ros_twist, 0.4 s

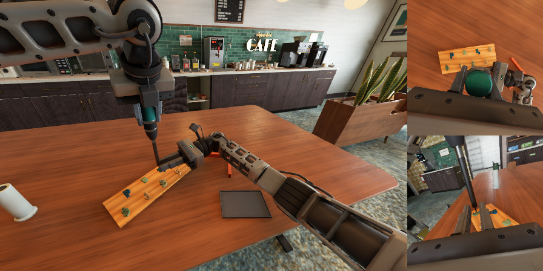R 485 51 124, -34 94 -8, 94 34 1, 18. L 483 62 284, 39 14 -91, 34 -94 0, 32. Base. Head -10 31. Camera 129 -16 430, 85 -15 -51, -18 -98 0

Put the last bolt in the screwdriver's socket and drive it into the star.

right_twist: {linear: {x: 0.000, y: 0.000, z: -0.015}, angular: {x: 0.00, y: 0.00, z: 0.00}}
right_gripper: {position: 0.008}
left_twist: {linear: {x: 0.000, y: 0.000, z: 0.000}, angular: {x: 0.00, y: 0.00, z: 0.00}}
left_gripper: {position: 0.023}
cmd_vel: {linear: {x: 0.000, y: 0.000}, angular: {z: 0.000}}
head: {pan: 0.00, tilt: 0.00}
